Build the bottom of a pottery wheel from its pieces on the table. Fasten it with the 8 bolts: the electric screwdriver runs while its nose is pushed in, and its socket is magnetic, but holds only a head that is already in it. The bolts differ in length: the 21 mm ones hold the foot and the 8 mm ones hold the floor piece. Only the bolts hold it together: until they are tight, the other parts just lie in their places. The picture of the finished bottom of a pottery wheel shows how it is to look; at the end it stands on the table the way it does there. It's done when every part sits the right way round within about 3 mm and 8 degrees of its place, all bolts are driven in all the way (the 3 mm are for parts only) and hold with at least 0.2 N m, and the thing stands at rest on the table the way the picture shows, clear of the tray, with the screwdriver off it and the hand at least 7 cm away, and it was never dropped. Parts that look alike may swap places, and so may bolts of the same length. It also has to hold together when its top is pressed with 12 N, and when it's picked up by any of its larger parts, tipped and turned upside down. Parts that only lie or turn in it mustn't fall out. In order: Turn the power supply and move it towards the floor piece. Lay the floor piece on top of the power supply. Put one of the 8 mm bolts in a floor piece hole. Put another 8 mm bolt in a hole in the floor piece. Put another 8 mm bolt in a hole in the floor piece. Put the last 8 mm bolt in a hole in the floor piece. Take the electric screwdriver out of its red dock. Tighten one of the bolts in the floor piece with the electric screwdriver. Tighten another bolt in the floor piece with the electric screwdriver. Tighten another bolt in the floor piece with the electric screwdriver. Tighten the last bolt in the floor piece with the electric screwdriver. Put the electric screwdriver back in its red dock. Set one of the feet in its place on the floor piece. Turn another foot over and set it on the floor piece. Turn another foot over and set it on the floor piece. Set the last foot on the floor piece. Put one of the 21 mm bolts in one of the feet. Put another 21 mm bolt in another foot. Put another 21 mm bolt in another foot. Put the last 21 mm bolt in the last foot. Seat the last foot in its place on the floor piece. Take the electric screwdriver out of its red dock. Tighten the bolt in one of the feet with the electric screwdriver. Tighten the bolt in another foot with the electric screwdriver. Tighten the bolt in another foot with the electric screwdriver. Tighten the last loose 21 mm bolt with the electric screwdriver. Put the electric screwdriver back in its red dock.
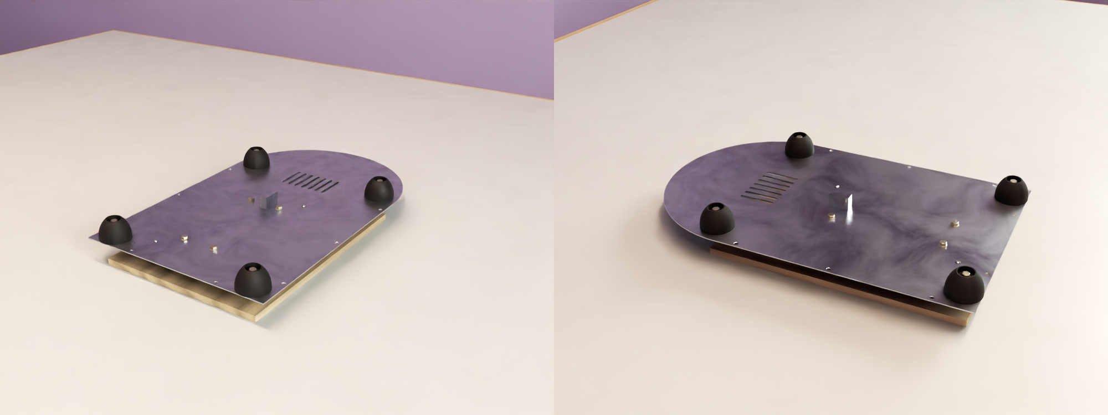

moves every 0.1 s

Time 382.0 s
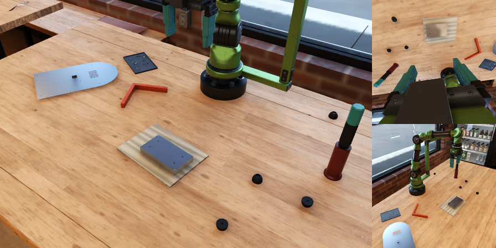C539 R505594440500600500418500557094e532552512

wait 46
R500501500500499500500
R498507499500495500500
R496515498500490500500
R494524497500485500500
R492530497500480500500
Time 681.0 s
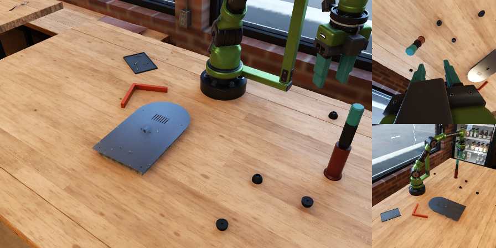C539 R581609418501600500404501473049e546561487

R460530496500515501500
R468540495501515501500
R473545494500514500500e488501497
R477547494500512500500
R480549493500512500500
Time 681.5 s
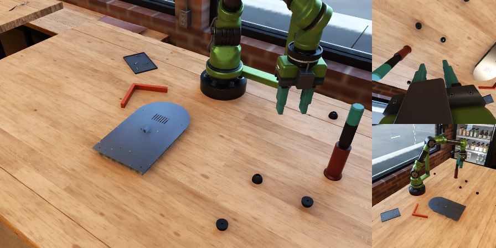C539 R564630415500600500400500498044e539560488

R481550493500512500500
R481550494500511500500
R482549494500511500500
R484548494500511500500
R485547495499509501500
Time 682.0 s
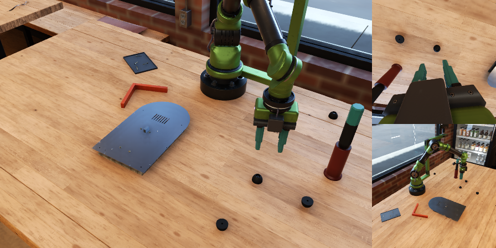C539 R555656412500600501402500520044e536565480

R489541497499506500500
R494531499500504500500
R497519499
R500508500
R500502500
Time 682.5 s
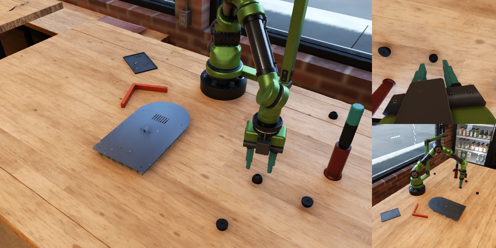C539 R552670411500600501403500526044e536570474

hold
hold
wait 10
R500501500
R500507500
R500514500
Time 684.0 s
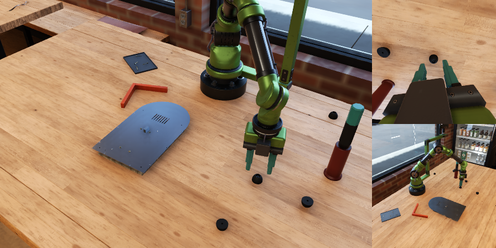C539 R552672411500600500403500526044e536570473

R500517500
R500516500
R501513500
R501512500
R500511500
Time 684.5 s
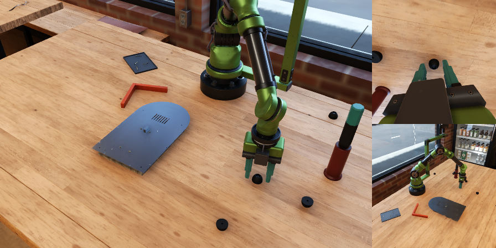C539 R552680411500600501403500526044e536574470

R500511499
R500507500
hold
hold
R500500500500500500460
R500500500500500500460
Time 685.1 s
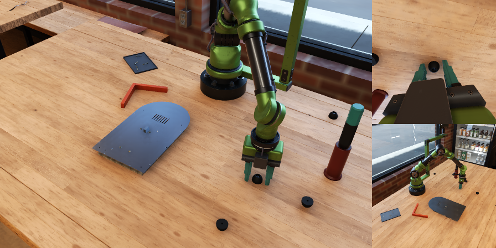C539 R552682411500600501403500526044e536575468

R500500500500500500460
R500500500500500500460
R500500500500500500472
hold
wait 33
R499493500
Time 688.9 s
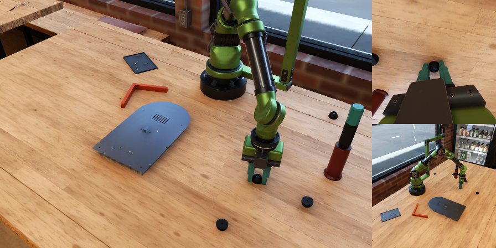C539 R552682411500600501403500526027e536575468

R497482500
R488472501500503500500
R476468502500507500500
R464470503500510500500
R457475503500512500500
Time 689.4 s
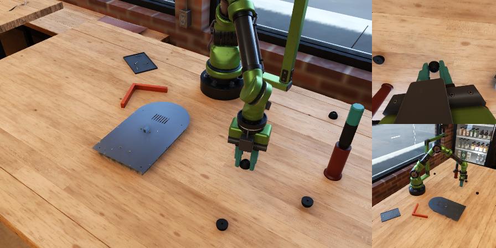C539 R540668412500600500407500536027e533568476

R453482504500513500500
R451488504501513500500
R450493504501513500500
R450496504500513500500
R449499503500512501500
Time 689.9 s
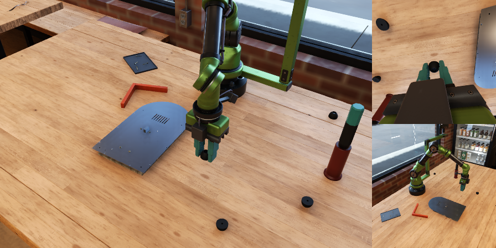C539 R514663414500600500418500558027e525566480

R448500502500512501500
R448502503500513500500
R448503503499513500500
R450505503500512500500
R452507504500512501500
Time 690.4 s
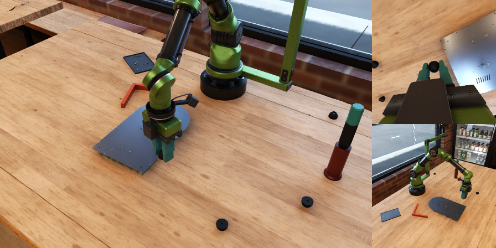C539 R489664415500600500432500573027e515570479

R459510504500511501500
R467512502500508500500
R478513501500505500500
R487515501499503500500
R493513501
